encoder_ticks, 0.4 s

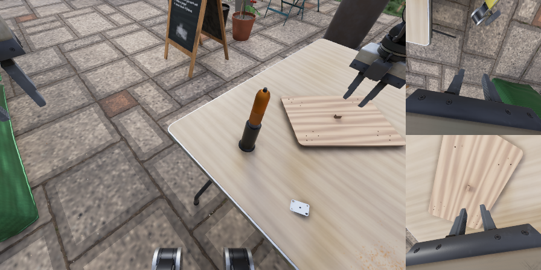R joints 95 61 -98 78 -86 87 70, 492 -409 119, 0 0 -100, -80 -60 0, 30. L joints 120 72 -97 123 -70 103 -87, 330 290 244, 0 0 -100, -64 77 0, 40. Torso joints 335. Base. Head 0 52. Camera 115 0 441, 62 0 -79, 0 -100 0
3134,2740,929,2933,1064,3042,2844,30,3416,2873,945,3452,1248,3220,1054,40,335,0,0,2048,2048,2639

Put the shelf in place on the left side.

3094,2695,932,2819,1063,3007,3103,31,3416,2873,945,3452,1249,3221,1054,40,335,0,0,2048,2047,2639
